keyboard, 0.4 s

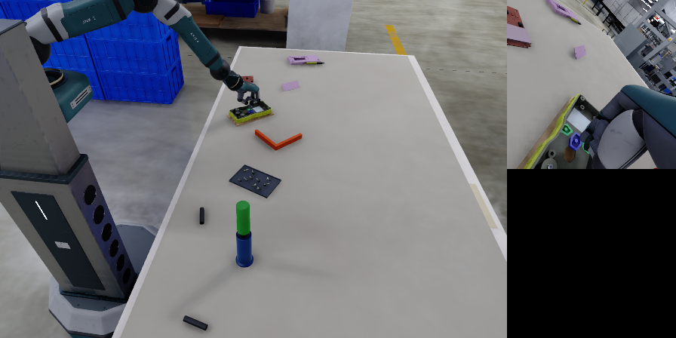R -14 746 1242, 7 100 3, 88 -8 47, 0, tips 21 44 81, 17 48 125, 7 44 74. Base. Camera 1551, 0 66 75, 100 0 0

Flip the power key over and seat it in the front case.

> a1 f5 w1
